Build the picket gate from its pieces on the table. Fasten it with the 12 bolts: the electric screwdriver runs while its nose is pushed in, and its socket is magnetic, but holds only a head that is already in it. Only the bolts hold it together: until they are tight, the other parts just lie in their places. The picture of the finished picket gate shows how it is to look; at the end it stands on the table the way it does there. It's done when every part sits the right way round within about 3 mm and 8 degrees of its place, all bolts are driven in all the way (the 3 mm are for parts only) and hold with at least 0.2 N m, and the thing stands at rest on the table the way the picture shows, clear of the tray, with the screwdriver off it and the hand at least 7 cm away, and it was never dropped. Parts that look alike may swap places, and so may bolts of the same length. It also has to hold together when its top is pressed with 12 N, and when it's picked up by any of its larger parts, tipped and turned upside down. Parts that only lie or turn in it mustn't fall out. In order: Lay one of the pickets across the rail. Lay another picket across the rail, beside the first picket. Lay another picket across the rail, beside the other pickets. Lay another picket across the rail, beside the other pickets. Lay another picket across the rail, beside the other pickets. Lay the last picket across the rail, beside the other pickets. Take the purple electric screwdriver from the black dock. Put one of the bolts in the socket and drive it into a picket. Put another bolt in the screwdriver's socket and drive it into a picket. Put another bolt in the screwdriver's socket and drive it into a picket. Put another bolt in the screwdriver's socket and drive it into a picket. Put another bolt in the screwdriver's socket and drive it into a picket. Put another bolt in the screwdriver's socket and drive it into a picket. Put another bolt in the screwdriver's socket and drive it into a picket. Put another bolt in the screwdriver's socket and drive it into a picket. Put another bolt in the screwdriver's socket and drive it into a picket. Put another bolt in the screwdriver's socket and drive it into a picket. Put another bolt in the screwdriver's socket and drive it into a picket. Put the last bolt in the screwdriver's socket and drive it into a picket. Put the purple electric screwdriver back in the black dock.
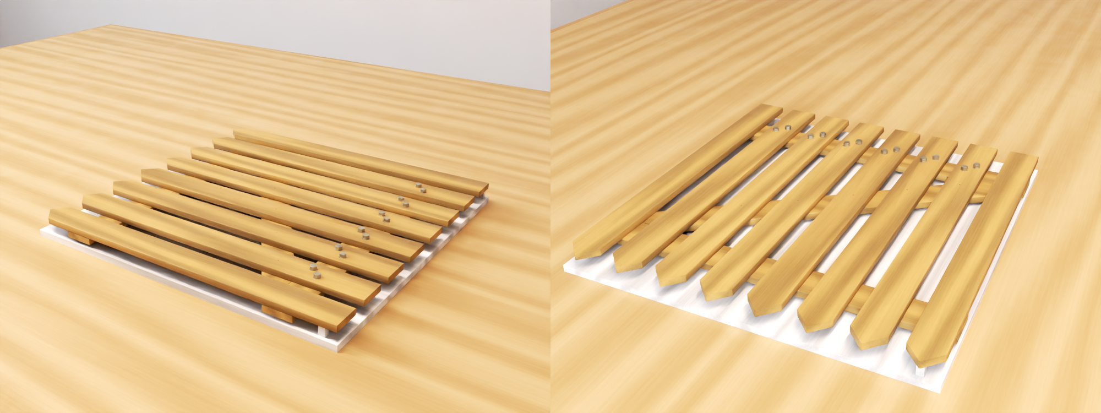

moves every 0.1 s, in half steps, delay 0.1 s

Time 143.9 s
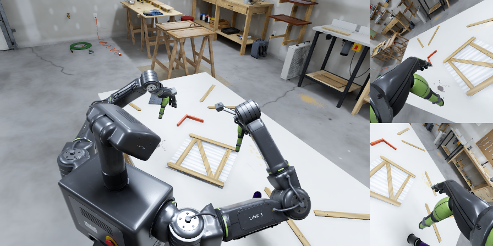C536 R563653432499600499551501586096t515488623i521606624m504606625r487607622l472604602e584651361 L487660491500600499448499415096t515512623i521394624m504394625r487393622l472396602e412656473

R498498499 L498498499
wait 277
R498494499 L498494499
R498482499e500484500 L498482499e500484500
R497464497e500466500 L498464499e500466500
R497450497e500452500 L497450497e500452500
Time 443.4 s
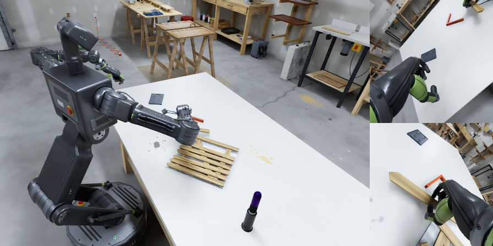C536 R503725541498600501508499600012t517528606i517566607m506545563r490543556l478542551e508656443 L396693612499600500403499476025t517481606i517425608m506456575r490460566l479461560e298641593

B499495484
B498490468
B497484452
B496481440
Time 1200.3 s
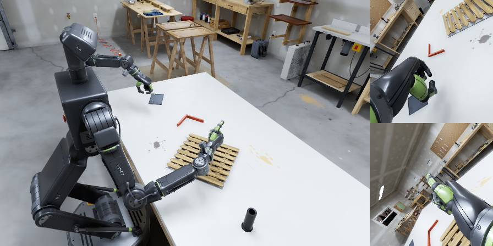C536 R543675481475489596596484523000t566594579i522535565m505532558r488529553l473535568e462703403 L446693588499600499401500512004t518467606i518439608m507456574r490460566l479461559e347648602

R545498477 L498498499
R523500488
R507500495
R498500499
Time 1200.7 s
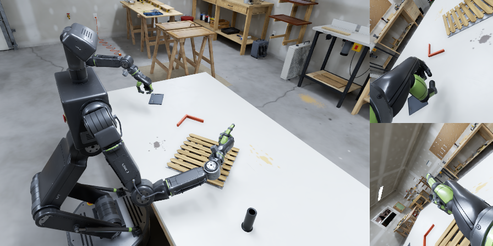C536 R549676478475489596596484523000t566594579i522535565m505532558r488529553l473535568e467701405 L446693587499600499401500512004t518467606i518439608m507456574r490460566l479461559e347648602

R498502499
R498502499
hold
hold
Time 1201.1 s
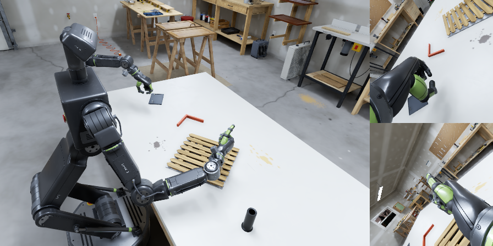C536 R549677478475489596596484523000t566594579i522535565m505532558r488529553l473535568e467701405 L446693588499600499401500512004t518467606i518439608m507456574r490460566l479461559e347648602

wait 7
L498498499
hold
hold
hold
hold
hold
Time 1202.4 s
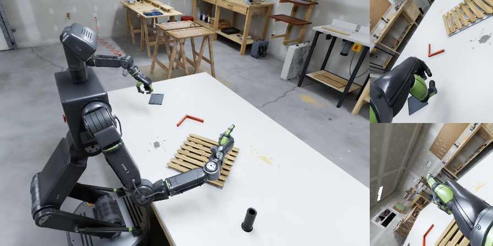C536 R549677478475489596596484523000t566594579i522535565m505532558r488529553l473535568e467701405 L446693588499600499401500512004t518467606i518439608m507456574r490460566l479461559e347648602

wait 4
R499498502
R499502502
R499502502
hold
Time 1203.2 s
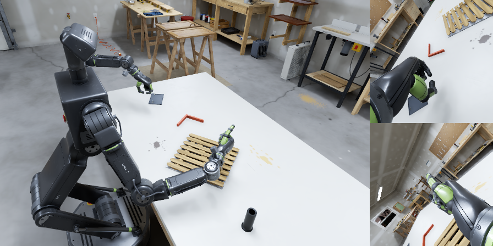C536 R549677478475489596596484523000t566594579i522535565m505532558r488529553l473535568e467701405 L446693588499600499401500512004t518467606i518439608m507456574r490460566l479461559e347648602

R497496500
hold
hold
hold
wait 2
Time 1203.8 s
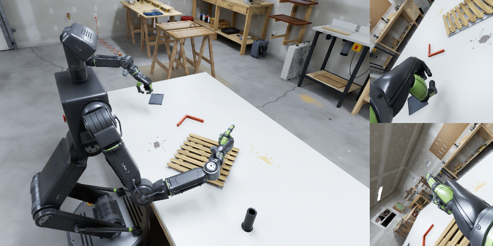C536 R549677479475489596596484523000t566594579i522535565m505532558r488529553l473535568e467702405 L446693588499600499401500512004t518467606i518439608m507456574r490460566l479461559e347648602

hold
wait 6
R498502499
R498506499
R498506499
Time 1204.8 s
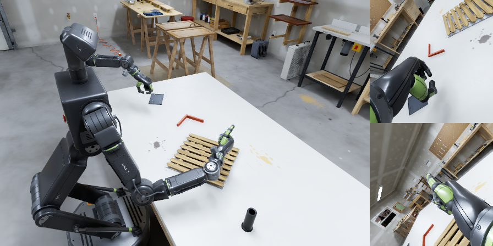C536 R549678479475489596596484523000t566594579i522535565m505532558r488529553l473535568e467702405 L446693588499600499401500512004t518467606i518439608m507456574r490460566l479461559e347648602

R497502500
R494498501
R494498501
hold
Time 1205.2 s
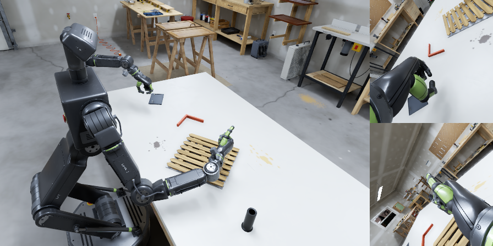C536 R549679479475489596596484523000t566594579i522535565m505532558r488529553l473535568e466702406 L446693588499600499401500512004t518467606i518439608m507456574r490460566l479461559e347648602

R498498499
hold
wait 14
R498500499
R498504499
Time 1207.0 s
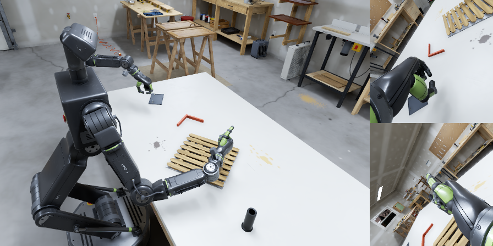C536 R549679479475489596596484523000t566594579i522535565m505532558r488529553l473535568e466702406 L446693588499600499401500512004t518467606i518439608m507456574r490460566l479461559e347648602

R498506499
R498510499
R498498499
hold
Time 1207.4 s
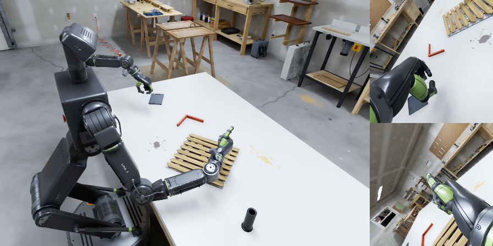C536 R549680479475489596596484523000t566594579i522535565m506532558r488529553l473535568e466702406 L446693588500600499401500512004t518467606i518439608m507456574r490460566l479461559e347648602

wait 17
R498496499
R498494499
hold
R498492499
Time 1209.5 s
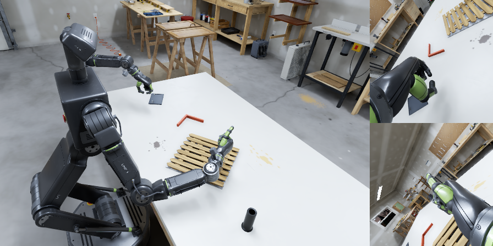C536 R549679479475489596596484523000t566594579i522535565m505532558r488529553l473535568e466702406 L446693588499600499401500512004t518467606i518439608m507456574r490460566l479461559e347648602

hold
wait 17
R497496500
hold
hold
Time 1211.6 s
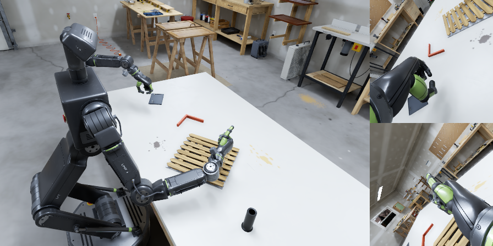C536 R549679479475489596596484523000t566594579i522535565m505532558r488529553l473535568e466702406 L446693588499600499401500512004t518467606i518439608m507456574r490460566l479461559e347648602

hold
hold
R498498499
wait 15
R498500499
R498506499
R498508499
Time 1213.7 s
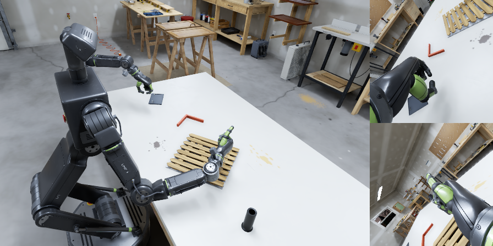C536 R549679479475489596596484523000t566594579i522535565m505532558r488529553l473535568e466702406 L446693588499600499401500512004t518467606i518439608m507456574r490460566l479461559e347648602

R498508499
R498510499
R500496497
hold
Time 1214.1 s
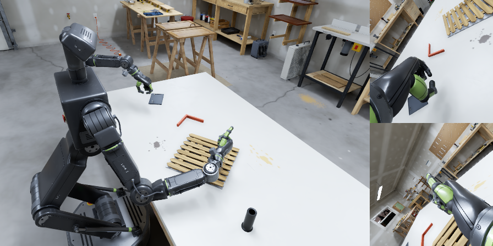C536 R549680479475489596596484523000t566594579i522535565m506532558r488529553l473535568e466703406 L445693588500600499401500512004t518467606i518439608m507456574r490460566l479461559e347648602

hold
hold
hold
R498498499
hold
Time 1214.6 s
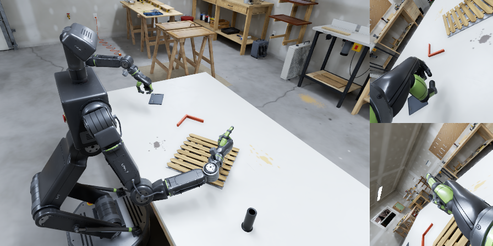C536 R549680479475489596596484523000t566594579i522535565m505532558r488529553l473535568e466703406 L446693588499600499401500512004t518467606i518439608m507456574r490460566l479461559e347648602

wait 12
R498502499
R498506499
R498508499
hold
R500508500
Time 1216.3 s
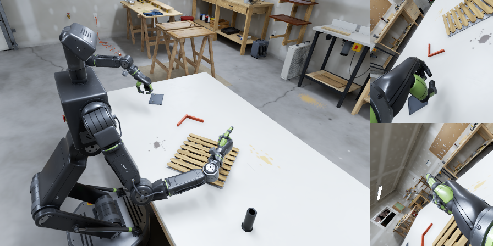C536 R549680479475489596596484523000t566594579i522535565m506532558r488529553l473535568e466703407 L445693588500600499401500512004t518467606i518439608m507456574r490460566l479461559e347648602

R500508500
hold
hold
hold
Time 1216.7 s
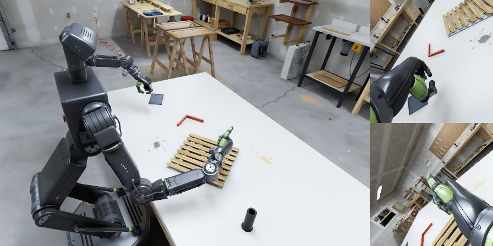C536 R549680479475490596596484523000t566594579i522535565m506532558r488529553l473535568e466703407 L445693588500600499401500512004t518467606i518439608m507456574r490460566l479461559e347648602

hold
Re493514525
R500508497
hold
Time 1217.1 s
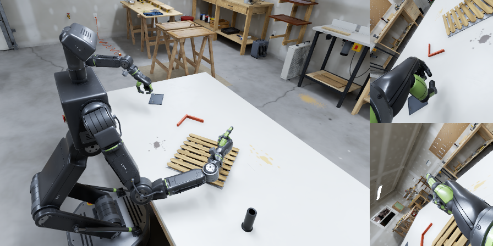C536 R548681479475490596596484523000t566594579i522535565m506532558r488529553l473535568e465704408 L445693588500600499401500512004t518467606i518439608m507456574r490460566l479461559e347648602

R501508498
R501508498
R500510497
hold
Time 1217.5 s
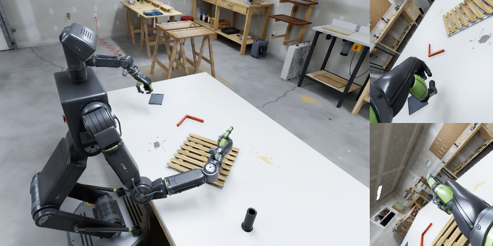C536 R548681479475490596596484523000t566594579i522535565m506532558r488529553l473535568e465704410 L445693588500600499401500512004t518467606i518439608m507456574r490460566l479461559e347648602

hold
R501508498
hold
R501510498
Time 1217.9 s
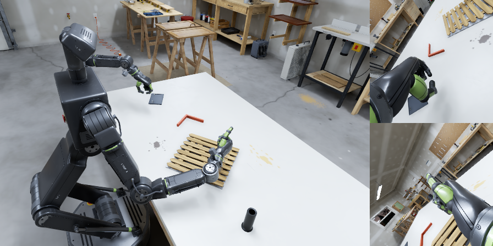C536 R548681479475490596596483523000t566594579i522535565m506532558r488529553l473535568e465704410 L445693588500600499401500512004t518467606i518439608m507456574r490460566l479461559e347648602

hold
hold
hold
R500510497
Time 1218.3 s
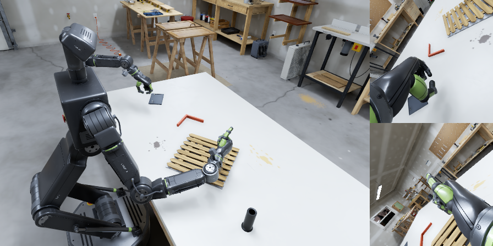C536 R548681480475490596596483523000t566594579i522535565m506532558r488529553l473535568e465704410 L445693588500600499401500512004t518467606i518439608m507456574r490460566l479461559e347648602

hold
hold
hold
hold
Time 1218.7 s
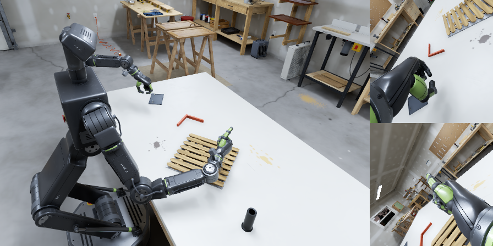C536 R548682479475490596596483523000t566594579i522535565m506532558r488529553l473535568e465704410 L445693588500600499401500512004t518467606i518439608m507456574r490460566l479461559e347648602

R501510498
hold
hold
hold
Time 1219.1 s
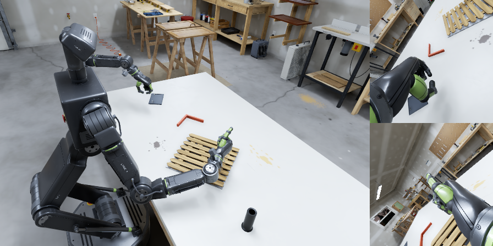C536 R548682480475490596596483523000t566594579i522535565m506532558r488529553l473535568e465704410 L445693588500600499401500512004t518467606i518439608m507456574r490460566l479461559e347648602

hold
R500510497
hold
hold
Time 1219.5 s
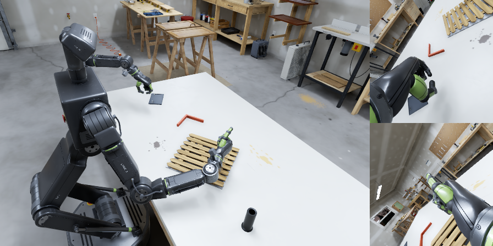C536 R548682479475490596596483523000t566594579i522535565m506532558r488529553l473535568e465704410 L445693588500600499401500512004t518467606i518439608m507456574r490460566l479461559e347648602

hold
R503510497
hold
hold
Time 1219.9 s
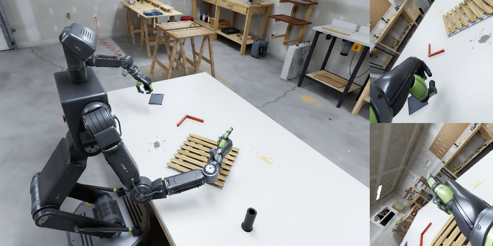C536 R548682479475490596596483523000t566594579i522535565m506532558r488529553l473535568e465705410 L445693588500600499401500512004t518467606i518439608m507456574r490460566l479461559e347648602

hold
hold
hold
hold
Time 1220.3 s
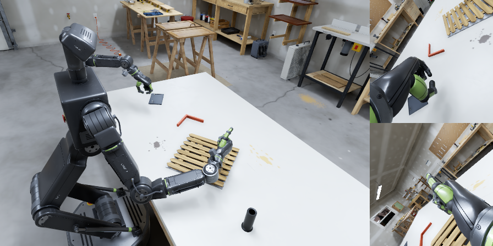C536 R548682479475490596596483523000t566594579i522535565m506532558r488529553l473535568e465704410 L445693588500600499401500512004t518467606i518439608m507456574r490460566l479461559e347648602

R500510497
hold
hold
hold
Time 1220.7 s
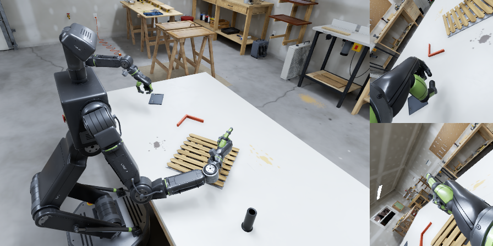C536 R548682479475490596596483523000t567594579i522535564m506532558r488529553l473535568e465705410 L445693588500600499401500512004t518467606i518439608m507456574r490460566l479461559e347648602

hold
hold
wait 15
R501506498
R501486498
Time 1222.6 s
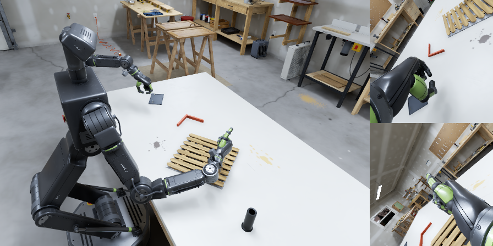C536 R548682479475490596596483523000t567594579i522535564m506532558r488529553l473535568e465705410 L445693588500600499401500512004t518467606i518439608m507456574r490460566l479461559e347648602

R501462496
R499464494
R498478496
hold
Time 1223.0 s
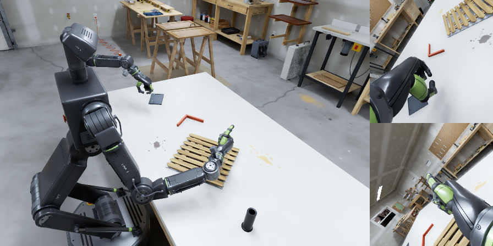C536 R549677479475489596596484523000t566594579i522535564m505532558r488529553l473535568e466703408 L446693588499600499401499512004t518467606i518439608m507456574r490460566l479461559e347648602

hold
hold
hold
hold
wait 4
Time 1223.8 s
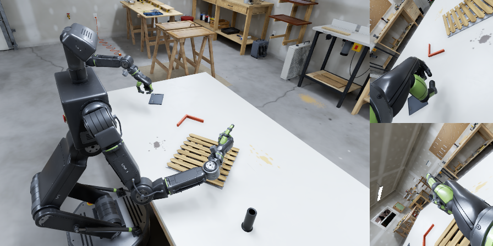C536 R549677479475489596596484523000t566594579i522535564m505532558r488529553l473535568e466704409 L446693588499600499401500512004t518467606i518439608m507456574r490460566l479461559e347648602

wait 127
R496494502 L497500500t500499499i500501499
R492488506500498500500 L497504503500504500500t501495498i501504498m500500498r500500499l500500499
R484478520500496500500 L496512507500508500500t501492497i501507497m500500497r500500497l500500497
R468466539498492499500 L497520513498510499500t501490496i502509496m500500497l501500497
R456458554498490499500e505494494 L496526520498512499500i501506497m500500497r500500497
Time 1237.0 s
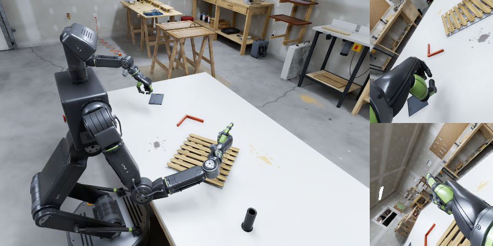C536 R546674482473488596596484525000t566594579i522535564m505532558r488529553l473535568e466703409 L446695589499600499401500516000t518461604i519445605m507456572r490460564l479461557e347648602

R450454565498488499500 L495530522498514499500t499505502i499495503m500500502r500500502l500500502
R447454571498486499500 L495530519500516500500t499506503m500500503r500500502
R446452572500486500500 L495530519500516500500r500500502
R444452571500486500500 L496528520498516499500r500500502l500500501
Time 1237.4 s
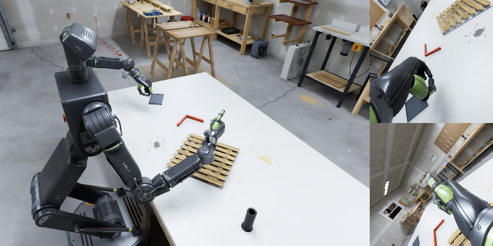C536 R537666494465489593593484533000t566594579i522535564m505532558r488529553l473535568e467702409 L445701593500600498403500525000t518462605i519443607m507456573r490460564l479461558e347649602

R444452571498486499500 L496528520498516499500l500500501
R446450569498488499500 L495530519500516500500
R446452569500488500500 L495532519500516500500
R446452569500486500500e534482525 L496530520498516499500
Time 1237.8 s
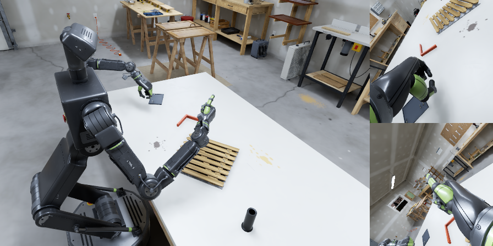C536 R525656510456489589589484542000t566594579i522535564m505532558r488529553l473535568e472700412 L444708597500600497407501536001t517465606i519441608m507456574r490460566l479461560e348653602

R447452571498486499500 L498530522498514499500
R447452571498486499500 L498530522500514500500
R447452571500488500500 L495532519500516500500
R446454569500488500500 L495530519498516499500
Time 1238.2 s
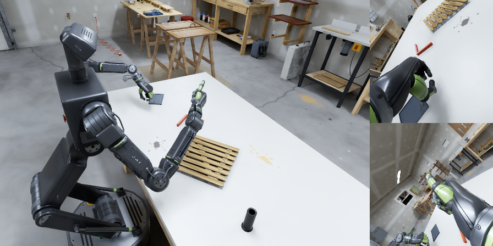C536 R513647526447489584584484551000t566594579i522535564m505532558r488529553l473535568e480696420 L444715602500600496412502547001t517465606i519441608m507456574r490460566l479461560e351658602

R446454569498486499500 L496530520498516499500
R446452569498486499500 L498530519499516502500
R446452569498488499500 L496530520499516502500
R447454568500488500500 L496530520500516500500
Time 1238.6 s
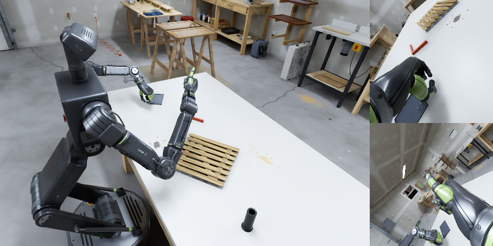C536 R499636543438489577578484561000t566594579i522535564m505532558r488529553l473535568e487691436 L443723607499600494419503558001t517465606i519441608m507456574r490460566l479461560e357666601

R450456565500488500500 L496528517500514500500
R456462554498490499500 L497522513500512500500
R467470537498492499500 L498514509500510500500
R481482520 L499508504
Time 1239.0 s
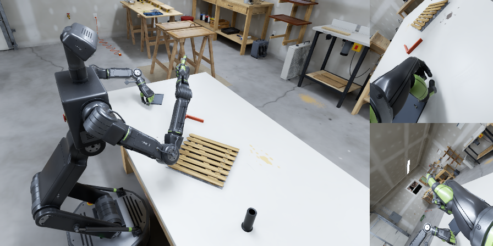C536 R490628555432489572573484566000t566594579i522535564m505532558r488529553l473535568e488687447 L443729611499600493424504565001t517465606i519441608m507456574r490460566l479461560e360669600

R492490506
L498498499
hold
hold
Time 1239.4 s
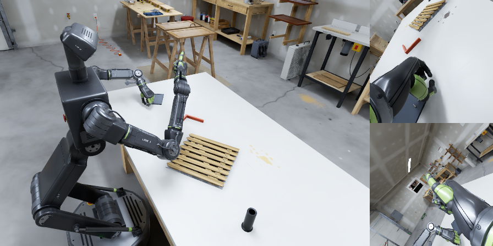C536 R487626559431489571572485568000t566594579i522535564m505532558r488529553l473535568e488686451 L442730612499600493426504567001t517465606i519441608m507456574r490460566l479461560e362670600

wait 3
B500501499
B499508493
B498520484
B496532474
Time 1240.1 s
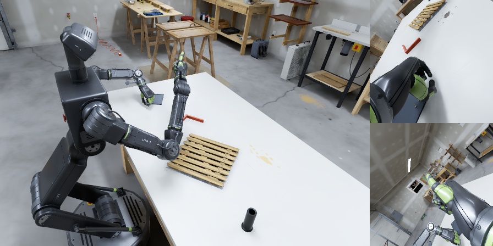C536 R488626558432489572573485567000t566594579i522535564m505532558r488529553l473535568e486686452 L443730612498600494427503568001t517465606i519441608m507456574r490460566l479461560e362670604

R491496508500498497500 B495542467
B495549461
B495553457
B495554456
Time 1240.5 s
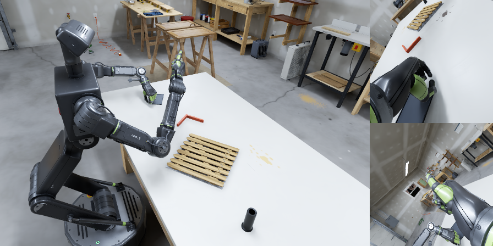C536 R485626563437489577578484561000t566594579i522535564m505532558r488529553l473535568e475686457 L446730621498600494433503574001t517465606i519441608m507456574r490460566l479461560e364670618

B495551459
B495545463
B496537470
B497527478
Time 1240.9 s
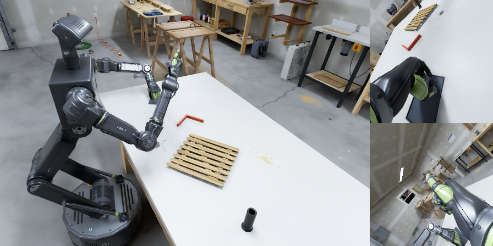C536 R483626571447489584585484551000t566594579i522535564m505532558r488529553l473535568e460686465 L451731632497600493443504582001t517465606i519441608m507456574r490460566l479461560e370670638

B499515488
hold
hold
hold
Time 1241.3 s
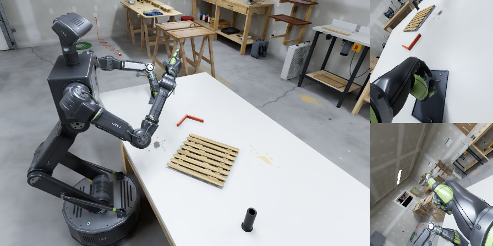C536 R483626573451489587587484547000t566594579i522535564m505532558r488529553l473535568e455686468 L454731636497600494446504584001t517465606i519441608m507456574r490460566l479461560e373670645

hold
hold
hold
hold
